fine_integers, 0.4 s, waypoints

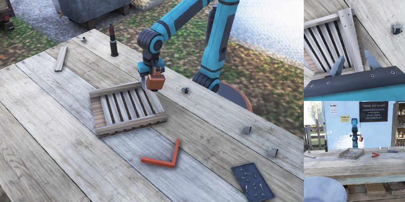R 494 -26 121, 0 0 -100, -88 48 0, 62. Base. Camera 1161 638 889, -52 -52 -68, -70 72 -1
49413,-2600,12115,-16066,26982,18,6206,0,0,0

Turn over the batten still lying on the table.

49657,-16914,16483,-15258,26954,342,6206,0,-1,0
